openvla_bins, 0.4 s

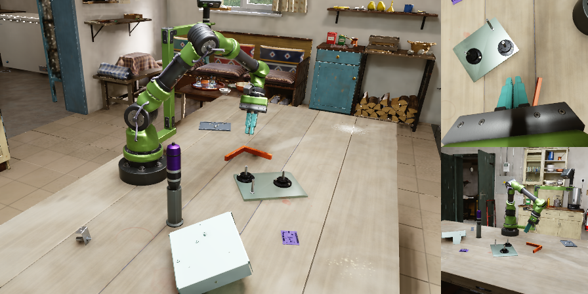R 105 -58 1277, -16 99 -2, -96 -15 22, 6. Camera 1361, 4 -91 -41

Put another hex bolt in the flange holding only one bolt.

137 163 83 163 37 116 0
